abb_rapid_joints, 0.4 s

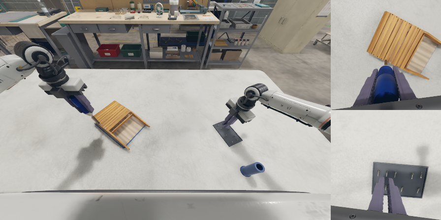R joints 61 56 -79 82 -101 74 98, 480 -358 36, -1 5 -100, -95 -32 0, 9. L joints 65 62 -59 96 -101 99 29, 468 377 196, 1 0 -100, -1 -100 0, 37. Torso joints 404. Base. Head 0 52. Camera 145 0 606, 62 0 -79, 0 -100 0
T_ROB_R: MoveAbsJ [60.5,55.7,-78.7,82.4,-101.5,74.3,97.9], vmax, fine, tool0;
T_ROB_R: g_MoveTo 9.3;
T_ROB_L: MoveAbsJ [64.7,62.2,-59.0,95.9,-100.8,98.9,29.2], vmax, fine, tool0;
T_ROB_L: g_MoveTo 36.6;
Set_torso [404.4];
Set_base [0.0,0.0,0.0];
Set_head [0.1,52.0];

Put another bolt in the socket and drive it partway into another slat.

T_ROB_R: MoveAbsJ [60.2,55.5,-78.8,81.7,-101.5,73.9,97.4], vmax, fine, tool0;
T_ROB_R: g_MoveTo 9.7;
T_ROB_L: MoveAbsJ [64.5,62.1,-59.1,95.8,-100.8,98.7,29.0], vmax, fine, tool0;
T_ROB_L: g_MoveTo 0.1;
Set_base [-0.1,0.0,0.0];
Set_head [0.2,52.1];
